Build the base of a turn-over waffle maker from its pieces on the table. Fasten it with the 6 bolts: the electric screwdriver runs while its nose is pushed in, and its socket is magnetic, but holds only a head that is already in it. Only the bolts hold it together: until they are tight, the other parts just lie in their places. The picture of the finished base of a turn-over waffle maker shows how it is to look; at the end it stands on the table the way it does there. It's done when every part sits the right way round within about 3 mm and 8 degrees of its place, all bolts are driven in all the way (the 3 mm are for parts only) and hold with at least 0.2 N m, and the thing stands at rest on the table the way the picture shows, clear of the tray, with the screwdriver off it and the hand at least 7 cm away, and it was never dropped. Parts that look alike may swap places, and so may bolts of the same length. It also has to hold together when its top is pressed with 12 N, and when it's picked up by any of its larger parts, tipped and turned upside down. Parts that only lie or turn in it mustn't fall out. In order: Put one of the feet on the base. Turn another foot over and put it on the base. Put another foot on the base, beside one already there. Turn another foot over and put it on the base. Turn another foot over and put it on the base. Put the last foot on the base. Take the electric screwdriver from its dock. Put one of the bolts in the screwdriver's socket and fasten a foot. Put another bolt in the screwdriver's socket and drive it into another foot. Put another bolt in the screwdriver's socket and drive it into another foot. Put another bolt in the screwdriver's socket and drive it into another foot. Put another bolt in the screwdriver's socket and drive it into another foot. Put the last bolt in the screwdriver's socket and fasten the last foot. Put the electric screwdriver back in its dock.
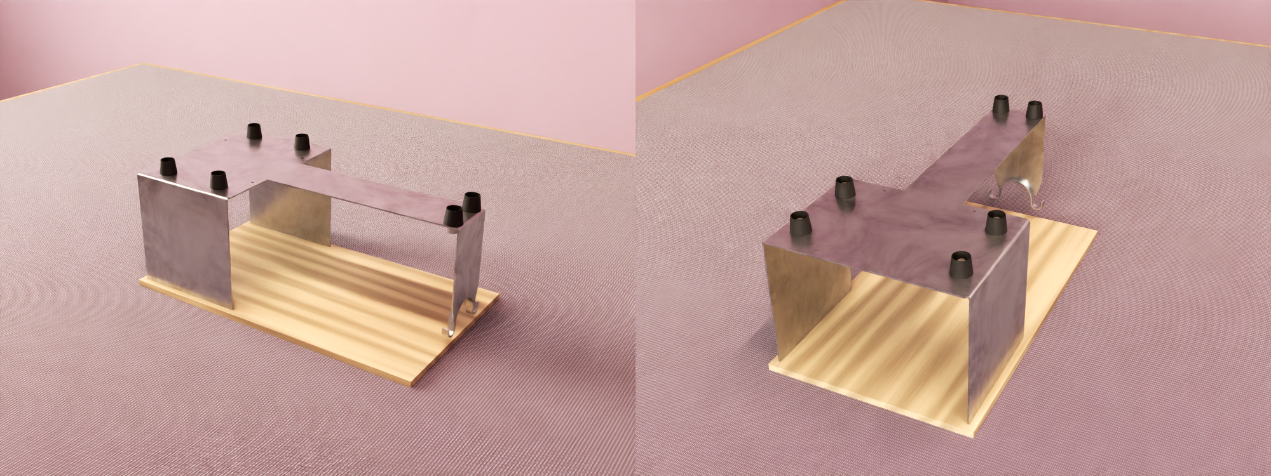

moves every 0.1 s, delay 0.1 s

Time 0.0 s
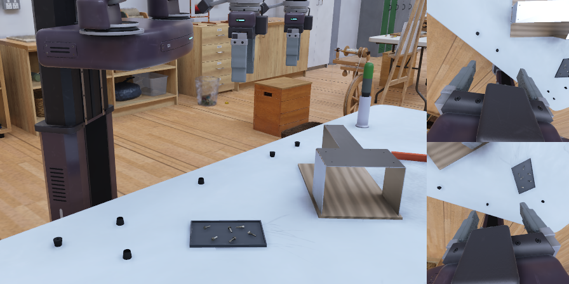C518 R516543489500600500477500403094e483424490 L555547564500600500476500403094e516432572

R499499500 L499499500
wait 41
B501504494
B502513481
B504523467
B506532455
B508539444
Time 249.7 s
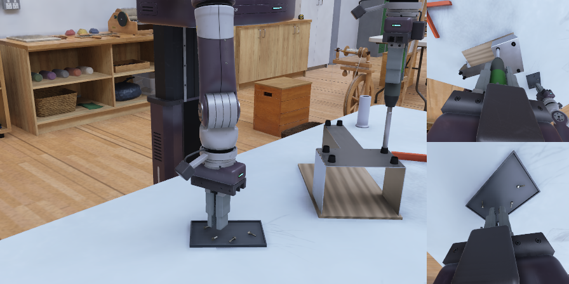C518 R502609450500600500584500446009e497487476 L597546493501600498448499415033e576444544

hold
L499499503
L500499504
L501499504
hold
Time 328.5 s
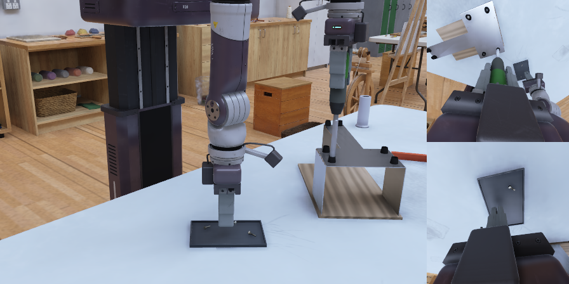C518 R506608449500600500500500600002e502481454 L564545478502600498451500413033e546433519

hold
R499499501
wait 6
R501496502 L500496501
R502487503503497503500 L500488502
R503477506506492506500 L500482504498500501500
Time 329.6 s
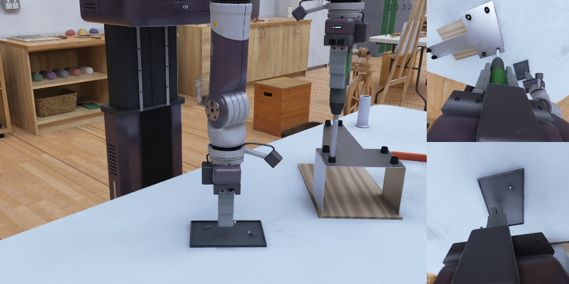C518 R506607449500600500500500600002e502480454 L564545478502600498451500413033e546433519

R508468513512486507500 L500482510494500503500
R516464520515481504500 L500486518490501506500
R527468527514479492500 L501491525487501509500
R534475529511481482500 L503494529485501511500
R537481528508484478500e504485503 L504496530484501510500
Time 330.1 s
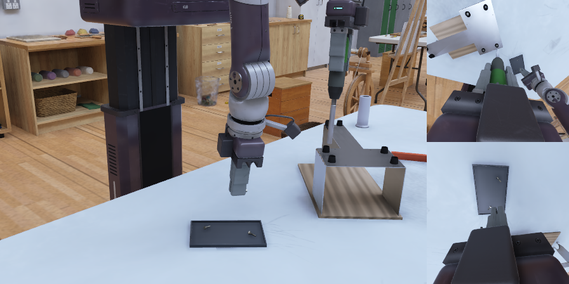C518 R513592456495598518473481594002e506468457 L564538484494599485451484414032e549423527

R536483526505486476500 L504497529484501510500
R537483526503486474500 L503499530484501510500
R539481527502485471500 L502499530483501511500
R540480528501486470500 L501499527484501510500
R539480527499487470500 L500501522485501508500
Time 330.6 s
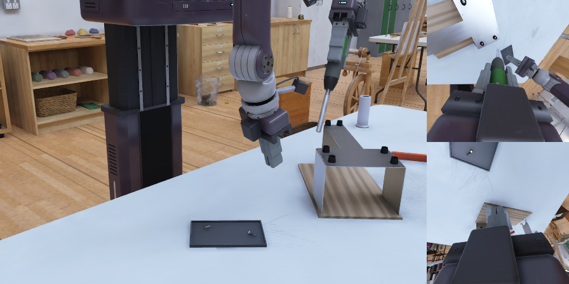C518 R534583471530591529441493580002e509462461 L567538500475587457457450425033e562423543

R532482522498489475500 L498505513489501506500
R523486516499492482500 L496508505493501504500
R512492509500496489500 L496506500
R503497504 L497502500499500500500
R499498501500500498500
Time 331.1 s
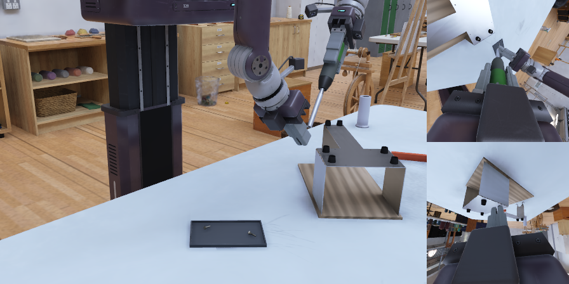C518 R549575481556575535430520569002e511463465 L566541506465574443462433436033e571431549

hold
L499498501
hold
hold
R499499500500500500496
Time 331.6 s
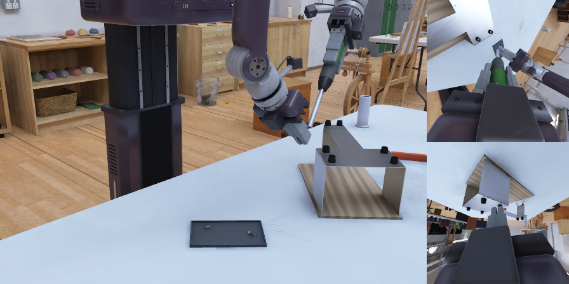C518 R549575481557574535431521569002e511463464 L566541506466575443461433436033e571431549

hold
hold
R499499501500500500509
hold
hold
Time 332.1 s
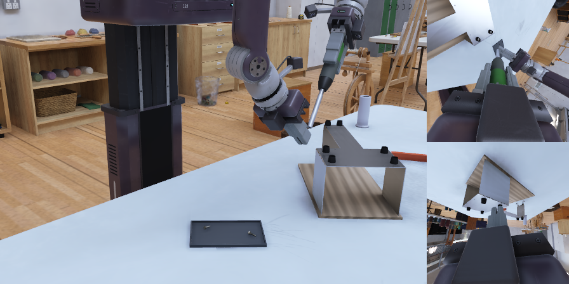C518 R549575481557574535431521569002e511463464 L566541506466575443461433436033e571431549

hold
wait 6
R499499500500500500490
hold
hold
R499499501
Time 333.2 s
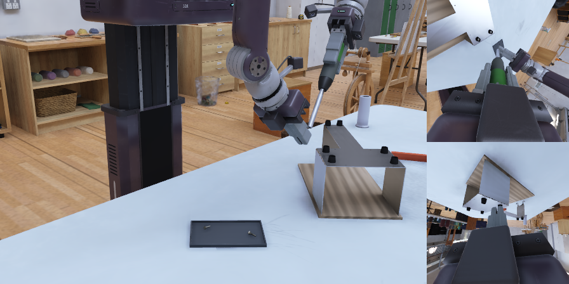C518 R549575481557574535431521569001e511463464 L566541506466575443461433436033e571431549

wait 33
L498499500
L497499499
L497500499
L497501499
L497501499
L498500499
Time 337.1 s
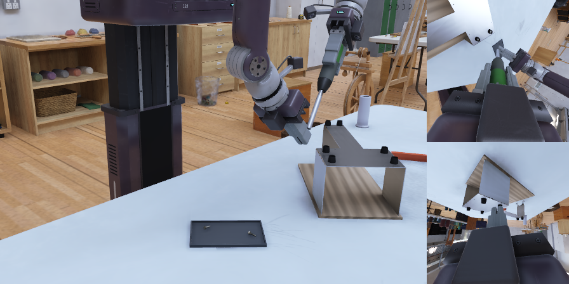C518 R549575481557574535431521569001e511463465 L565541506466575443461433436033e571431548

L498500499
L498500499
hold
hold
hold
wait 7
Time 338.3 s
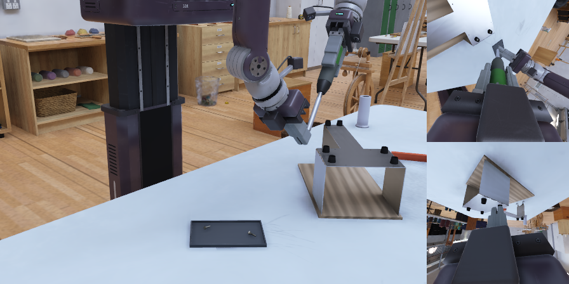C518 R549575481557575535431521569001e511463465 L565542505466575443461434436033e571432548

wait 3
L499499501
L499497502
L500497502
L500497502
L499499501
hold
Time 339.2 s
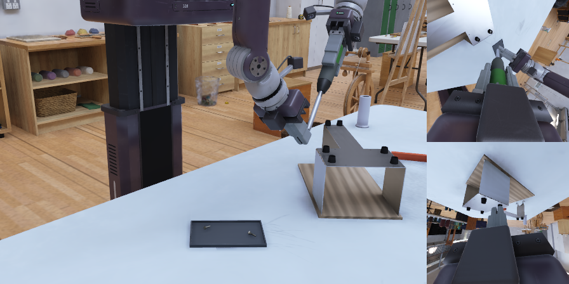C518 R549575481557574535431521569001e511463465 L565542505466575443461433436033e571431548

L499500499
L498500499
hold
hold
hold
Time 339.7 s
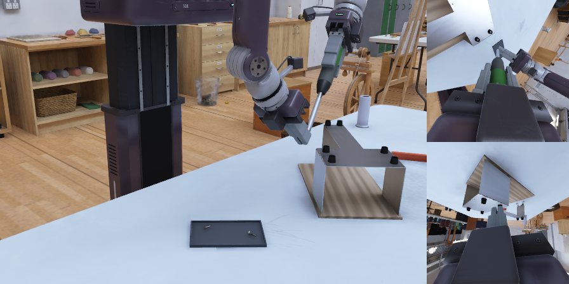C518 R549575481557574535431521569001e511463464 L565542505466575443461433436033e571432548

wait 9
L498499500
L498500499
L498502498
L497503497
hold
hold
L498500499
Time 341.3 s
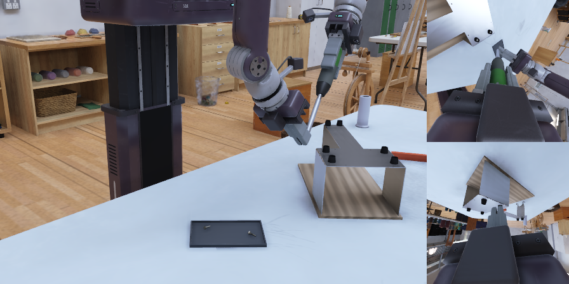C518 R549575481557575535431521569001e511463464 L565543504466575443461433436033e571433547

hold
hold
L499498501
L500497502
hold
hold
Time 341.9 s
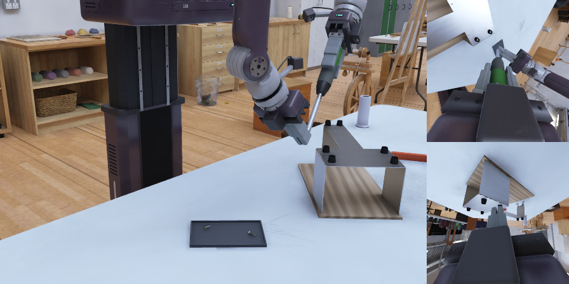C518 R549575481557575535431521569001e511463465 L565543505466575443461433436033e571432547

hold
hold
hold
hold
hold
hold
hold
hold
hold
hold
L499498501
hold
L499498501
hold
hold
hold
hold
hold
hold
hold
hold
hold
hold
L499498501
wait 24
R499500500500500500514
R499500500500500500508
hold
R499499501500500500497
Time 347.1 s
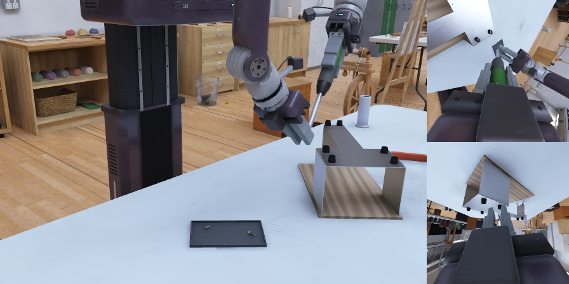C518 R549575481557574535431521569009e511463464 L565543505466575443461433436033e571432547

hold
R499499501500500500497
hold
hold
hold
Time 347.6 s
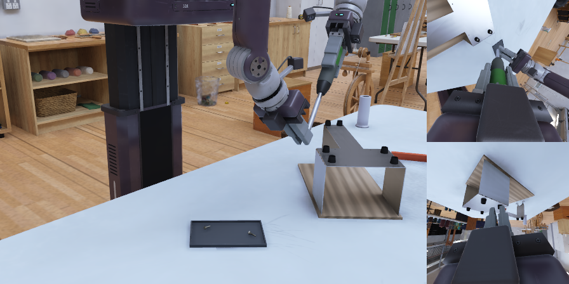C518 R549575481557574535431520569009e511463464 L565543505466575443461433436033e571432548

hold
hold
hold
hold
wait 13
R498499500 L499498501
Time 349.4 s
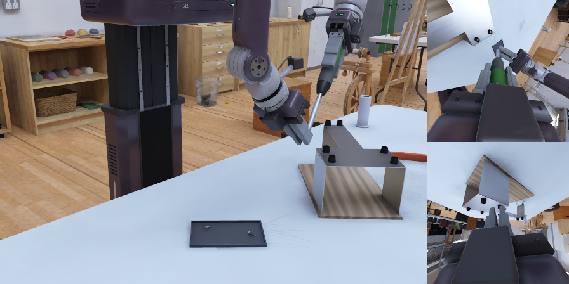C518 R549575481557574535431520569009e511463464 L565543505466575443461433436033e571432548

R493497495498499500500 L504494501501500499500
R485496487496496500500 L511488499504500498500
R480503481490487502500 L519486490509500495500
R478513478481477505500 L526488479514500491500
R480518477477471507500 L531488472517499488500
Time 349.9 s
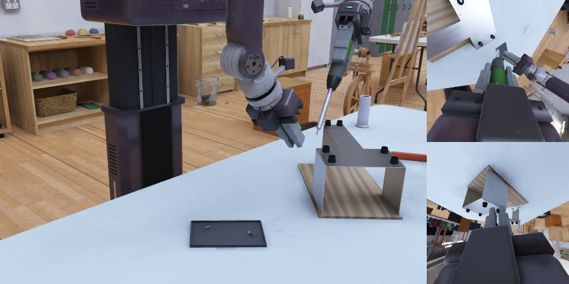C518 R543576475551579534422526556009e507461461 L571539502470582451457443430032e569428547

R481520478478468508500 L533487470517499488500
R481520480480466509500 L533489470517499488500
R482519480482465510500 L532492470517500487500
R481519480484465511500 L531496469517500487500
R481519479486464511500 L529502469516499488500
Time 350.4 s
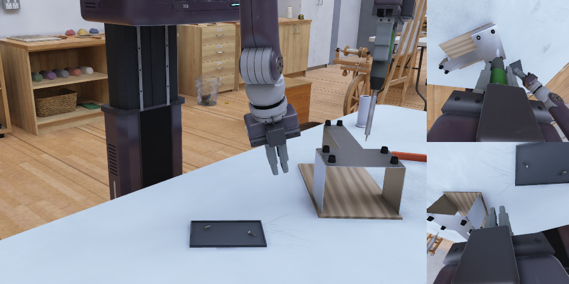C518 R533587463519595523403522490009e509463461 L589534485491598482448480417032e563426534

R481519478489463512500 L521508476512499490500
R482520478490463512500 L511513486507499494500
R484526480489466505500 L504509495503500497500
R488534483488469495500
R492533489491479493500
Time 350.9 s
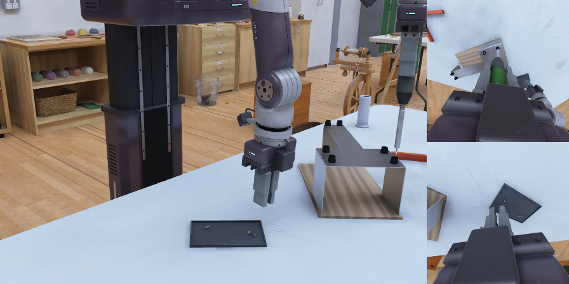C518 R524600451495600507429501430009e511474462 L597539476503600498448500414033e562440523

R496526496495490496500
R499515499497497498500
R500506501
hold
hold
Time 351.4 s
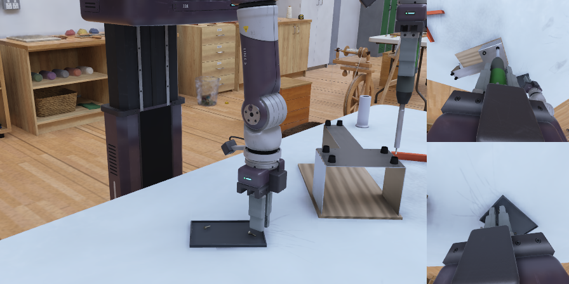C518 R523609449500600500439500420009e509484461 L597539476503600498448500415033e562440523

hold
hold
hold
hold
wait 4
L499499501
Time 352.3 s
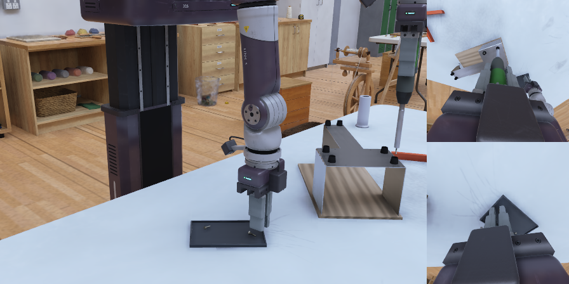C518 R523609449500600500439500421009e509484462 L597539476503600498448500415033e562440523

L498501501
L498504501
L498505502
L499504502
L499503501
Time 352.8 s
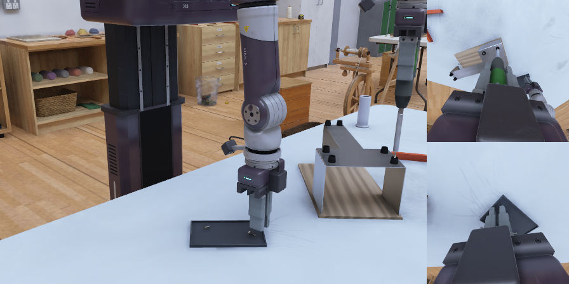C518 R523609449500600500439500421009e509484462 L596541476503600498448500415033e562441522

L499502501
L499501501
hold
L499500501
hold
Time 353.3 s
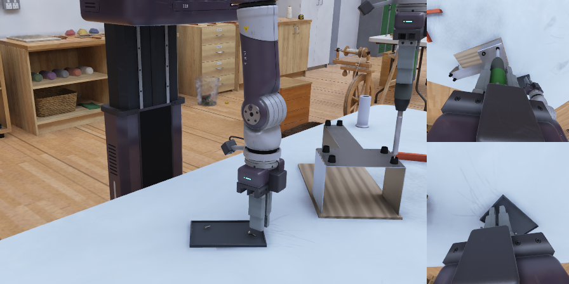C518 R523609449500600500439500421009e509484462 L596542476503600498448500415033e562442522

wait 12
L499499501
L500497501
L500496501
hold
L499498501
L499500501
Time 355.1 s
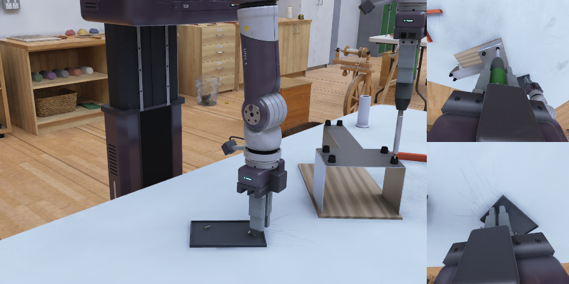C518 R523609449500600500439500421009e509484462 L596542476503600498448500415033e562442522

L499500501
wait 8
L499499501
hold
L499499501
hold
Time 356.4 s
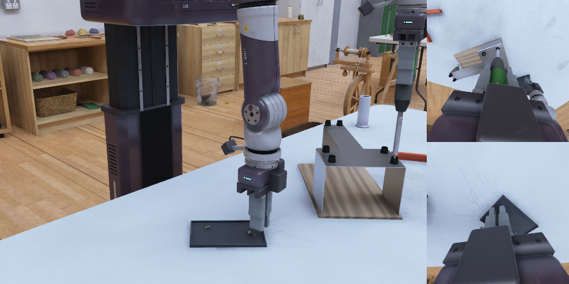C518 R523609449500600500439500421009e509484462 L596543476503600498448500415033e562443522

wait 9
L499499501
hold
L499500501
L499500501
L499500501
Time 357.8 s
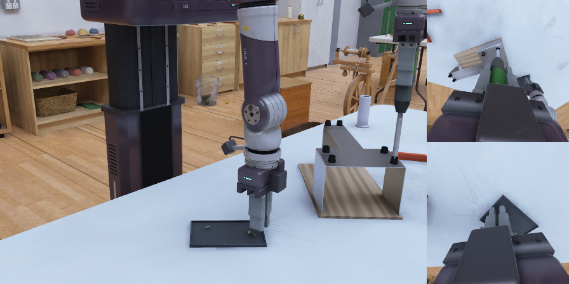C518 R523609449500600500439500421009e509484462 L596544476503600498448500415033e562443522

L499500501
L499500501
L499500501
hold
hold
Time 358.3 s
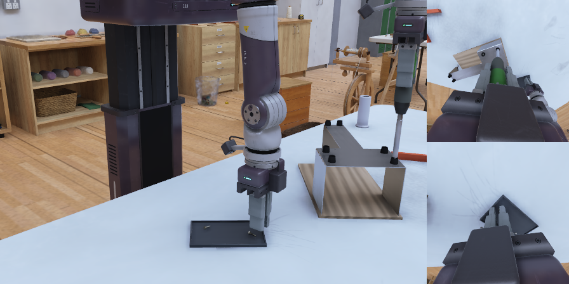C518 R523609449500600500439500420009e509484462 L596544476503600498448500415033e562444522

hold
hold
hold
hold
hold
hold
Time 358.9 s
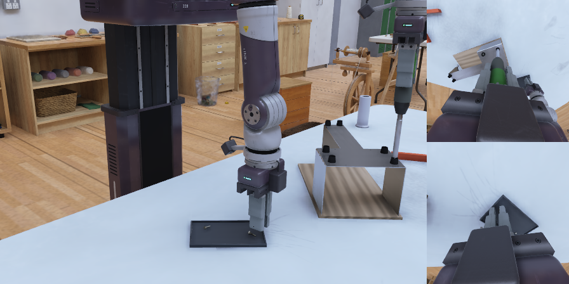C518 R523609449500600500439500420009e509484462 L596544476503600498448500415033e562444522

hold
hold
hold
L499498501
L500498502
hold
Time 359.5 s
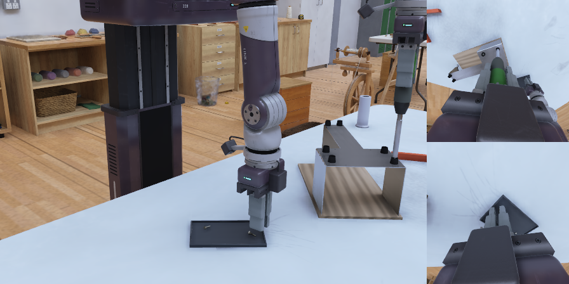C518 R523609449500600500439500421009e509484462 L596544476503600498448500415033e562444522

L500498503
L500498503
hold
L499500501
hold
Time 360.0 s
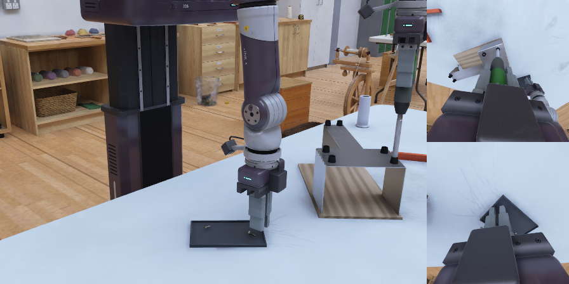C518 R523609449500600500439500421009e509484462 L597544477503600498448500415033e563443522

L499500501
hold
hold
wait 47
L500501501
L500502501
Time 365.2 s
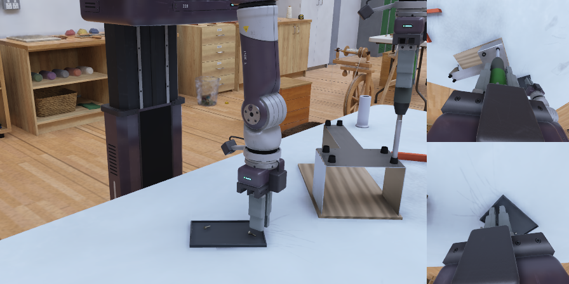C518 R523609449500600500439500421009e509484462 L596545477503600498448500415033e563444522

hold
L499503501
hold
hold
hold
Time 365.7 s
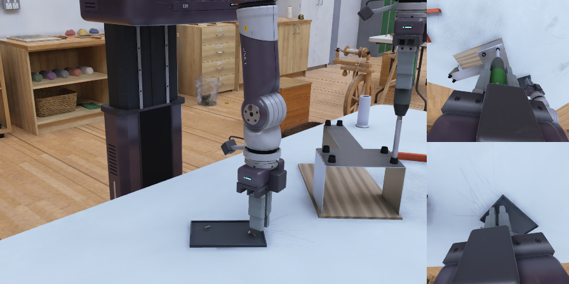C518 R523609449500600500439500421009e509484462 L596545477503600498448500415033e563444522

hold
L500502501
hold
L500503502
hold
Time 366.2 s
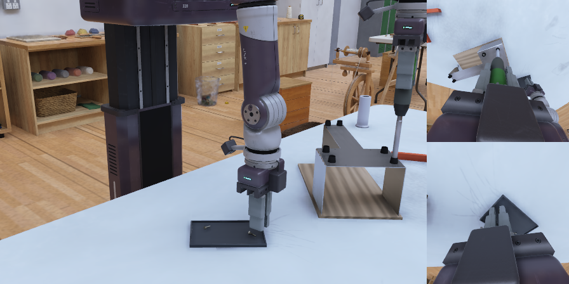C518 R523609449500600500439500421009e509485462 L597545477503600498448500415033e563445522

L499502501
hold
hold
hold
hold
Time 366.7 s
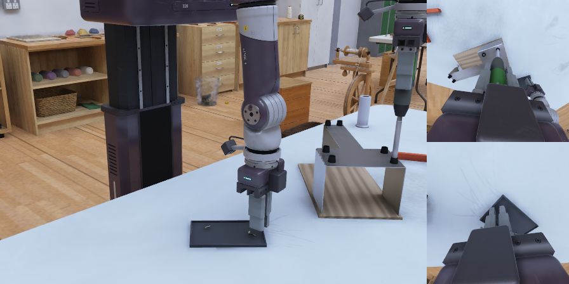C518 R523609449500600500439500421009e509485462 L596545477503600498448500415033e563445522

hold
hold
hold
hold
hold
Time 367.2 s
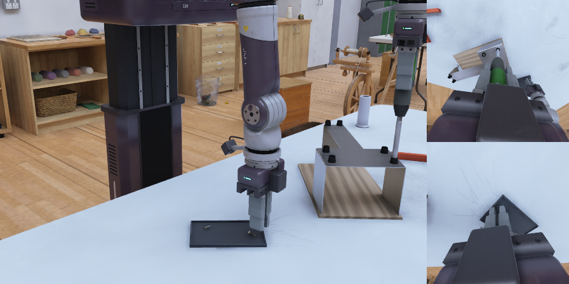C518 R523609449500600500439500421009e509484462 L596546477503600498448500415033e563445522

hold
hold
hold
hold
hold
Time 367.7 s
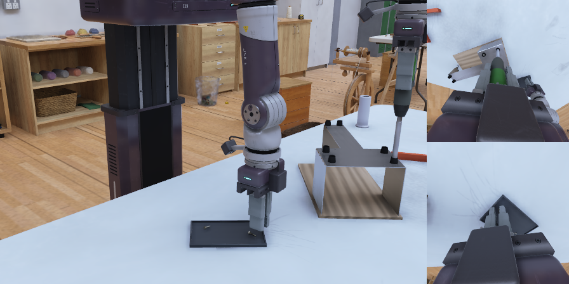C518 R523609449500600500439500421009e509484462 L596546477503600498448500415033e563445522

hold
hold
hold
R496503503 L499502502
R490508508 L499503502
R489510509
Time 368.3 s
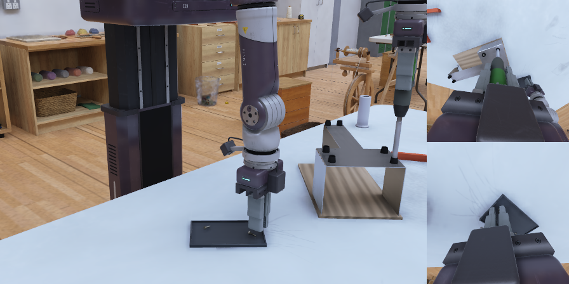C518 R522611450500600500439500421009e509485462 L596546477503600498448500415033e563445522

R493508506500499500500
R497506502 L499503501
R498504501
R499503501
hold
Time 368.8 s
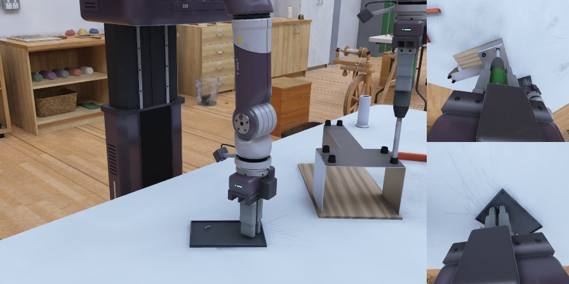C518 R519615452500600500440500420009e508489462 L596546477503600498448500415033e563445522

R500500500
R500499500500500500497
hold
hold
hold
